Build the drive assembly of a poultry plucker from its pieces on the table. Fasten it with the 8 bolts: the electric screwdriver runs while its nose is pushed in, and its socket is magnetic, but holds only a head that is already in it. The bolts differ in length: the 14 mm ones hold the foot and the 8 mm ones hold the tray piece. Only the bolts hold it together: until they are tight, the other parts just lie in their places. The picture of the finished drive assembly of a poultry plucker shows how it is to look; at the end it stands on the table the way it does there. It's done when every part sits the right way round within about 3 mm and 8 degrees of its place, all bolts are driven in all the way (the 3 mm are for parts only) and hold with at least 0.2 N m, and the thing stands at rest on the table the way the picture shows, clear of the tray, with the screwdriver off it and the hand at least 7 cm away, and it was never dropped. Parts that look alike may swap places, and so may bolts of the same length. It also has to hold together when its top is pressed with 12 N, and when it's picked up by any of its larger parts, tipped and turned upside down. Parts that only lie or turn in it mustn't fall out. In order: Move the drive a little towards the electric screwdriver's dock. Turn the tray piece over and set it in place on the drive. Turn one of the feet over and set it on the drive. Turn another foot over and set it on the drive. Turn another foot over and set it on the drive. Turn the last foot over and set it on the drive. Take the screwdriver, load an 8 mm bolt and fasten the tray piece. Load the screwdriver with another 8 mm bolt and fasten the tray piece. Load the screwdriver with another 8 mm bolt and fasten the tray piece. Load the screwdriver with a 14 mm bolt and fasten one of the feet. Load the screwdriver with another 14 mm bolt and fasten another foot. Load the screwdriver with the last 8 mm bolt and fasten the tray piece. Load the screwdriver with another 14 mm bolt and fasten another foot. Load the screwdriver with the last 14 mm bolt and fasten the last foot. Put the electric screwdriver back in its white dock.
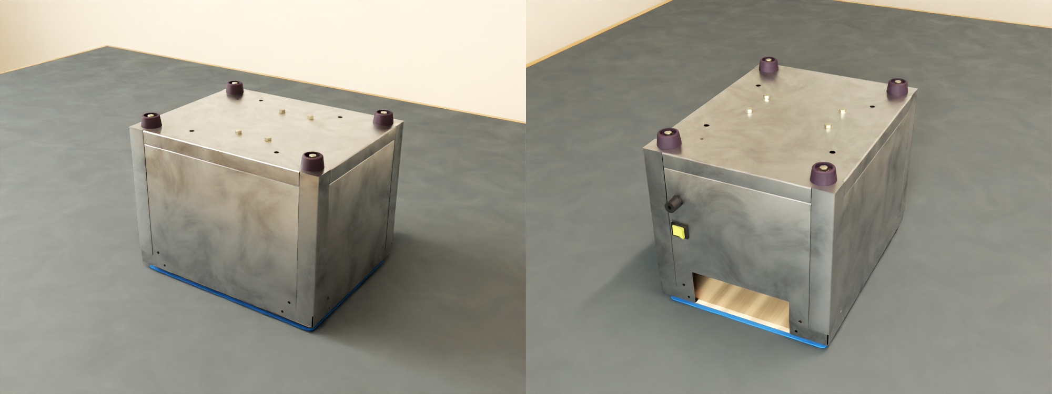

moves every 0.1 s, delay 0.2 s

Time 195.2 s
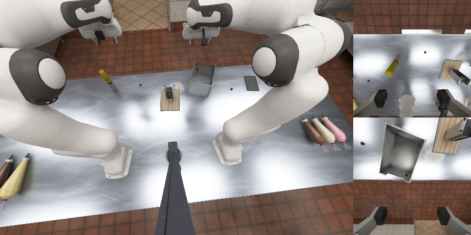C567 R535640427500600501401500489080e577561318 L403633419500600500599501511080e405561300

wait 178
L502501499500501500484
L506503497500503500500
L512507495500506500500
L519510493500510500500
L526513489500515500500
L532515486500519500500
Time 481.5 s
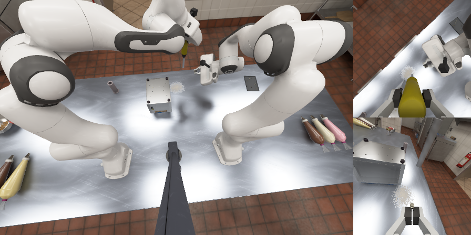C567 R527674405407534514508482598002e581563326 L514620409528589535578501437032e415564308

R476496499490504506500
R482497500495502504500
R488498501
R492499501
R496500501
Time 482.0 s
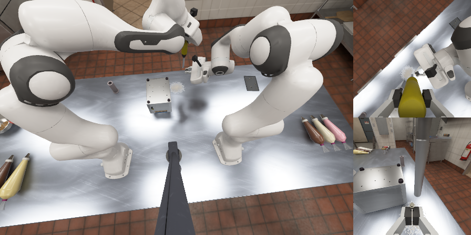C567 R515672405405527515515500599002e579564327 L514620409528589535578501437032e415564308

R499501501
hold
hold
hold
R500500500
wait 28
R499501502
R498501505
R497501505
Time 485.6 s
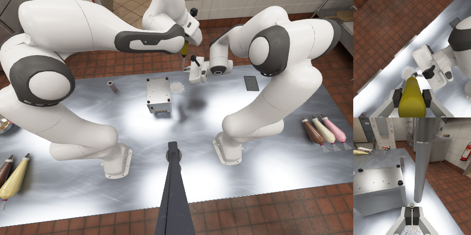C567 R513672405405527515515499599002e579564328 L514620409528589535578501437032e415564308

R497500504
R498497503
R500495501
R500495500
R500496500
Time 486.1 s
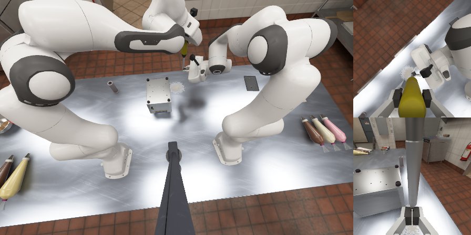C567 R512672408405527515515499599002e578564329 L514620409528589535578501437032e415564308

R500495500
R500494501
R499495501
R499495500
hold
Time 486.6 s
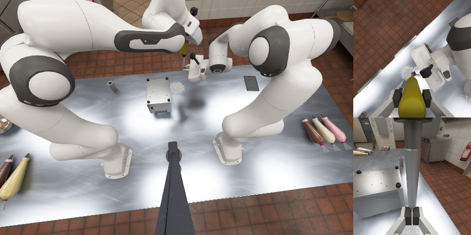C567 R512670408405527515515500599002e578564328 L514620409528589535578501437032e415564308

hold
hold
R500499501
R500500501
R500501501
